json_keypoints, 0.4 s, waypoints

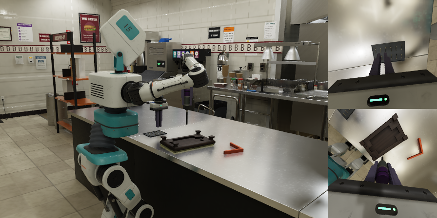R 401 -212 293, 0 0 -100, 65 -76 0, 33. L 467 167 65, 0 0 -100, -100 0 0, 12. Base. Camera -668 -1424 588, 58 79 -20, 80 -60 0
{"right": {"points": [400.5, -212.6, 412.7, 383.7, -192.2, 292.7, 418.0, -232.8, 292.7]}, "left": {"points": [467.5, 167.5, 184.7, 451.0, 167.4, 64.7, 483.5, 167.3, 64.6]}, "base": [0.0, 0.0, 0.000]}

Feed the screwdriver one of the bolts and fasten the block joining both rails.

{"right": {"points": [400.2, -212.7, 413.6, 394.0, -204.8, 293.6, 407.1, -220.3, 293.6]}, "left": {"points": [473.7, 164.7, 148.6, 457.9, 166.7, 28.5, 490.1, 162.4, 28.6]}}
